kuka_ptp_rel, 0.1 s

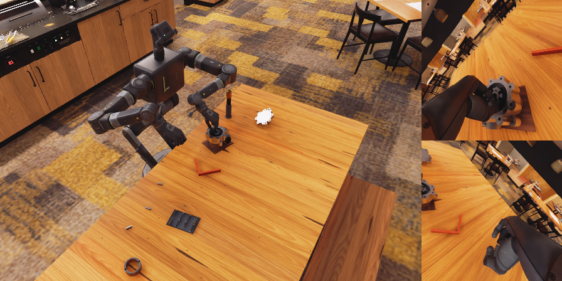R joints 69 85 -45 109 93 -74 4, 430 -405 303, 0 0 -100, 94 34 0, 11, tips 17 29 106, 18 66 108, 7 43 74, -10 40 66, -21 39 60. L joints 87 7 -98 110 46 -103 107, 408 -36 127, 3 11 -99, -99 -12 -4, 0, tips 16 -37 124, 16 -55 125, 6 -45 65, -10 -42 58, -21 -41 52. Torso joints 276. Base. Camera 1228 -1264 1383, -42 61 -67, 83 55 -2

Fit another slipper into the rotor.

R: GRIP(10.4)
L: SET_thumb({thumb_x -1.1, thumb_y 3.0, thumb_z 1.0})
L: SET_index({index_x -0.5, index_y -3.5, index_z 1.0})
